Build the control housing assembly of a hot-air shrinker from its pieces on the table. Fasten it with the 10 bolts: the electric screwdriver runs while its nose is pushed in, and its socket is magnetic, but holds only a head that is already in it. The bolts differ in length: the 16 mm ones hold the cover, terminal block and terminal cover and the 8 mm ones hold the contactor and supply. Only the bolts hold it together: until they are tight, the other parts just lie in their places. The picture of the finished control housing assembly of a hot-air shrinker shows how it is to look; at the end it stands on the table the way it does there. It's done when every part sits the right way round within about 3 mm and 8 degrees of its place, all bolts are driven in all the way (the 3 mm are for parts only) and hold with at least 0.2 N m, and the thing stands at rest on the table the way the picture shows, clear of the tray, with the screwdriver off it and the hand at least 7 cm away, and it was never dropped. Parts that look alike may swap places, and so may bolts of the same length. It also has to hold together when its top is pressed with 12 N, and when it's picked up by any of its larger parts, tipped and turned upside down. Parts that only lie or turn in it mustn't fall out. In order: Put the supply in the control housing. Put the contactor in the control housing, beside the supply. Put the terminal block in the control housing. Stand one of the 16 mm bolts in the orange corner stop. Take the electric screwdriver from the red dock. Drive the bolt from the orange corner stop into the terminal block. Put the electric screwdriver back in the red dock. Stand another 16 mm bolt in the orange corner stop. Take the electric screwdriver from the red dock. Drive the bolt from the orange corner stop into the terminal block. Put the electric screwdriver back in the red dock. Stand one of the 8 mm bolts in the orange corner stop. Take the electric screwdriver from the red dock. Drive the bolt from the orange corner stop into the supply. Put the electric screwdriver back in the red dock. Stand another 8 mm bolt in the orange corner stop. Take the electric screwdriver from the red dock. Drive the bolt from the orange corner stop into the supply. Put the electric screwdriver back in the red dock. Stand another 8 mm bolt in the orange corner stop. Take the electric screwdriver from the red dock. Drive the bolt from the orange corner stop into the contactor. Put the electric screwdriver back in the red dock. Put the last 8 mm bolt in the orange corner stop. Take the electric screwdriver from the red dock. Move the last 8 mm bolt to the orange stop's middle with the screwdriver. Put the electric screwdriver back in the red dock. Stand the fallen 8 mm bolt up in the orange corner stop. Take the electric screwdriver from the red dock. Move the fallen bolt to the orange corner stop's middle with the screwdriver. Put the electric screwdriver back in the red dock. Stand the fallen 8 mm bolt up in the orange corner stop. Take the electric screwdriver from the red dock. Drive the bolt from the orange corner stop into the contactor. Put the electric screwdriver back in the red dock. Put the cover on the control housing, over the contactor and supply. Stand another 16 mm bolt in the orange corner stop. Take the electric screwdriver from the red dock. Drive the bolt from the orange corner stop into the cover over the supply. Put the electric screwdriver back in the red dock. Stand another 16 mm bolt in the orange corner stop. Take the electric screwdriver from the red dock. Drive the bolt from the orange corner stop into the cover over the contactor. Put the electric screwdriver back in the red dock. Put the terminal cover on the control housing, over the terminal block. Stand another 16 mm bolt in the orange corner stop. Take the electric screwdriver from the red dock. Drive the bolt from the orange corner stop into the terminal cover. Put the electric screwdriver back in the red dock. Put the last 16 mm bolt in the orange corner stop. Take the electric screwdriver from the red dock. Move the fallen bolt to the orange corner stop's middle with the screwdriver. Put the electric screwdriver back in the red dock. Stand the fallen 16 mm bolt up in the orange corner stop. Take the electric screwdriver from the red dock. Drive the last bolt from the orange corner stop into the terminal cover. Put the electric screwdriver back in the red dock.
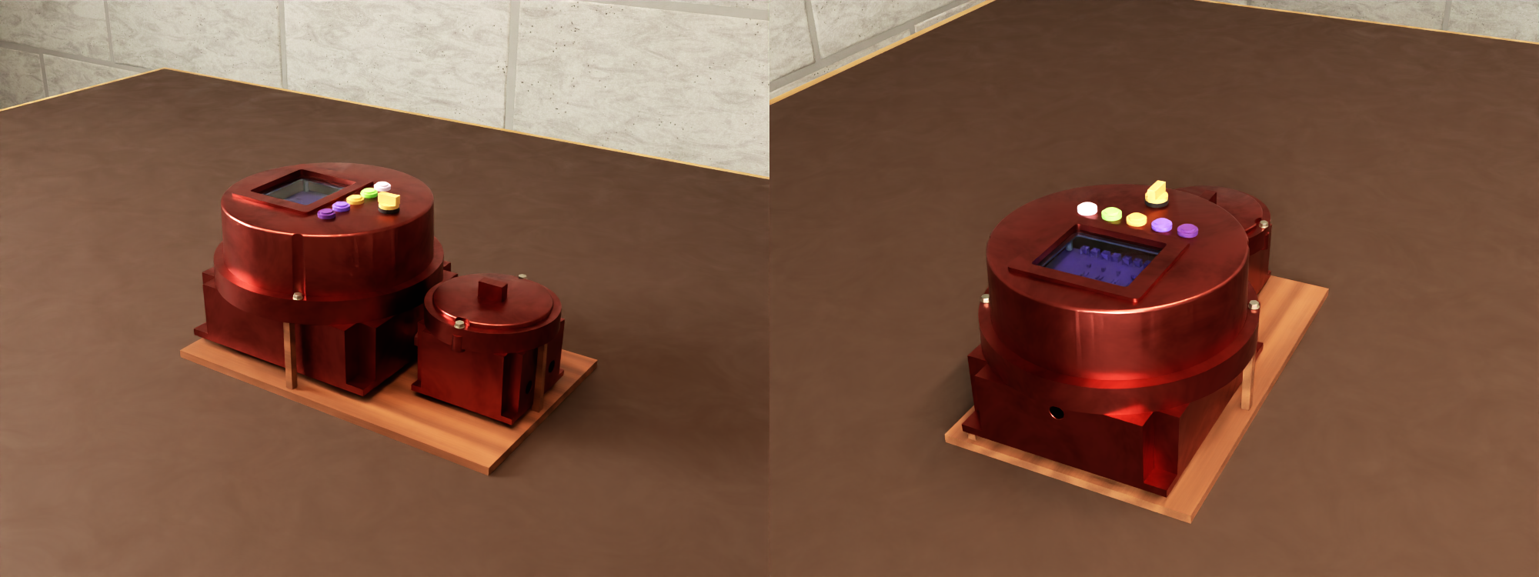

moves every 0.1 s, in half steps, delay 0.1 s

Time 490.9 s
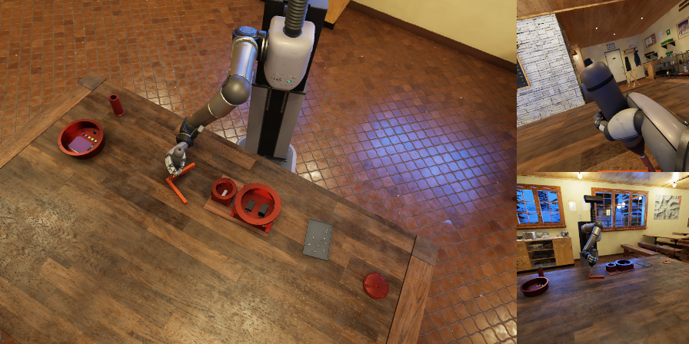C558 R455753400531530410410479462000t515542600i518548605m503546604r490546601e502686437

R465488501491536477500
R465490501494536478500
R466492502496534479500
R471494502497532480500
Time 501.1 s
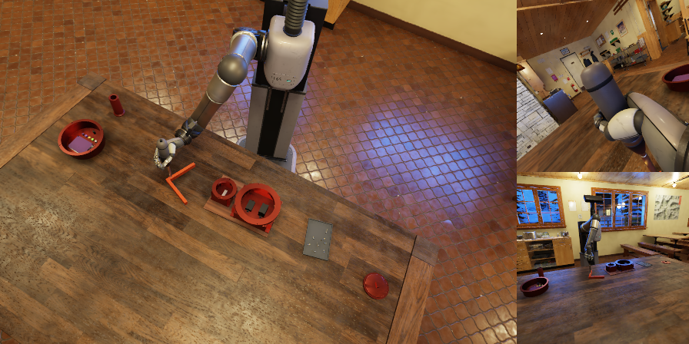C558 R444743399500519402400501501000t514542600i518548605m503546604r490546601e499670442

hold
hold
hold
hold
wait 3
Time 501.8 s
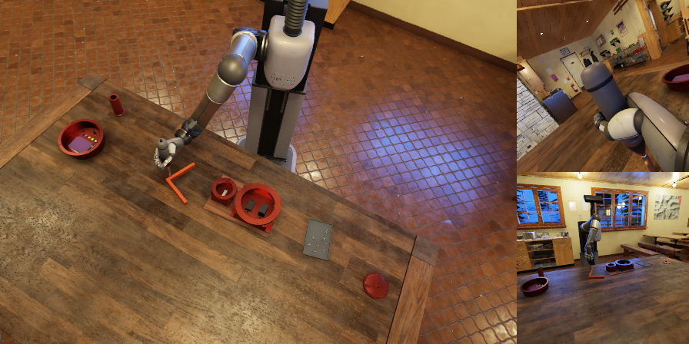C558 R444743399500519402400501501000t514542600i518548605m503546604r490546601e499670442

hold
hold
hold
hold
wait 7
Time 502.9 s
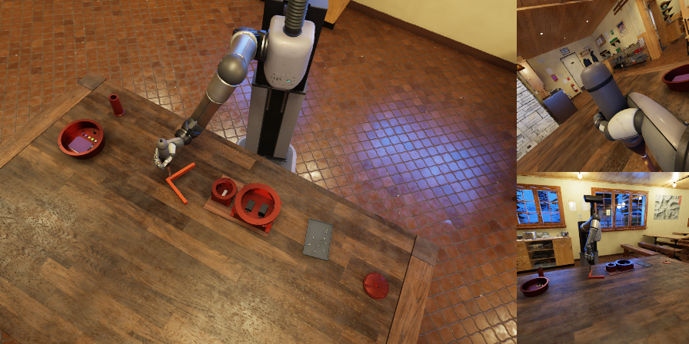C558 R444743399500519402400501501000t514542600i518548605m503546604r490546601e499670442

hold
Rt504504499
hold
hold
Rt504505498
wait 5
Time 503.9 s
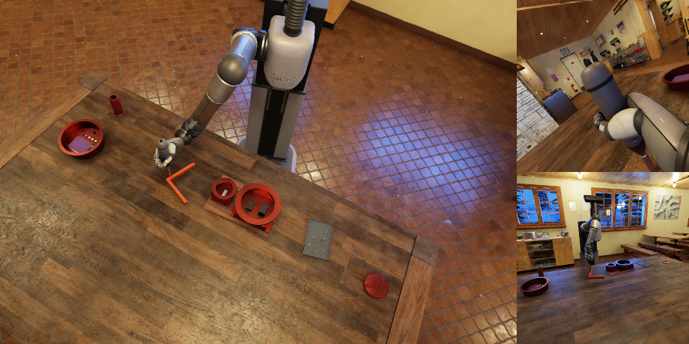C558 R444743399500519402400501501000t514542600i518548605m503546604r490546601e499670442

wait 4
R508490497503496501500
R517484489503492501500
R531470481503484501500
R544460475504476500500e525470513
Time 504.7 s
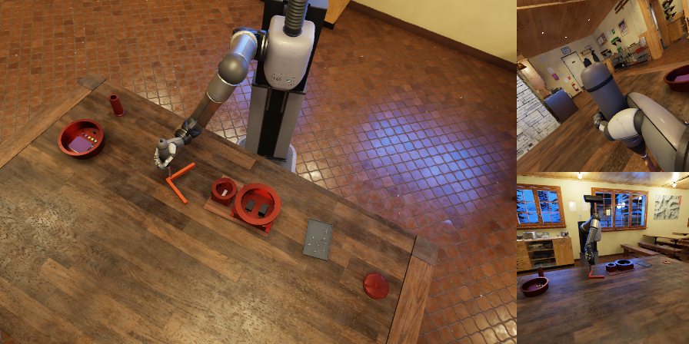C558 R445742398502519402400501499000t514542600i518548605m503546604r490546601e499669442

R559454470504466500500
R572454467507462500500
R578456466507458500500
R582460468507456500500e529468517
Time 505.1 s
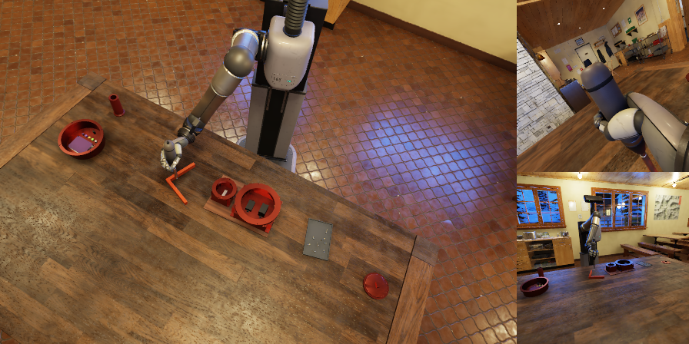C558 R454735393519521404402502481000t514542600i518548605m503546604r490546601e504663444

R582466473507456500500
R582470477507456503500
R580474481507458503500e504474518
R580478485507456503500e493474519
